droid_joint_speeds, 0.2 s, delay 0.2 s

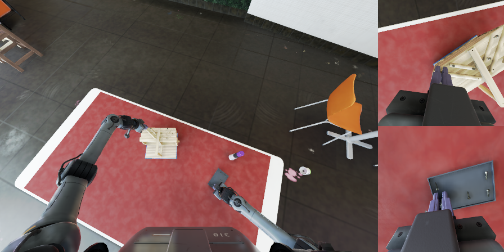R joints -22 31 -45 83 -4 -32 8, 132 -196 18, 15 16 -98, 73 -68 0, 10. L joints 32 33 -38 51 -53 -24 26, 549 324 171, 23 -22 -95, -71 -70 -1, 6. Torso joints 703. Base. Head 0 69. Camera 216 0 1050, 36 0 -93, 0 -100 0

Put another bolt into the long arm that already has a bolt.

[0.00, 0.02, -0.01, 0.03, -0.02, -0.02, -0.01, 0.89, 0.00, -0.01, -0.01, -0.02, 0.01, 0.01, -0.01, 1.00, 0.000, 0.000, 0.000, 0.00, 0.00, 0.00]
